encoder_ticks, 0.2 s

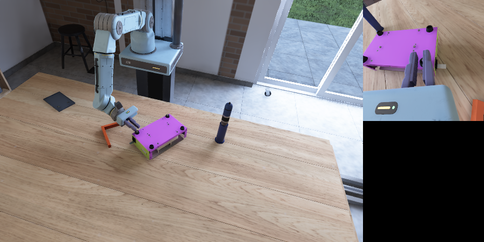R joints -2 69 2 88 -51 -79 -136, 680 209 99, 34 91 -23, 94 -35 1, 11. Torso joints 566. Base. Camera 1326 542 825, -71 -14 -69, -26 96 7
2025,2836,2072,3047,1465,1145,506,11,566,0,0,2048

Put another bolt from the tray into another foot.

2023,2805,2060,3087,1481,1167,494,11,566,0,0,2048
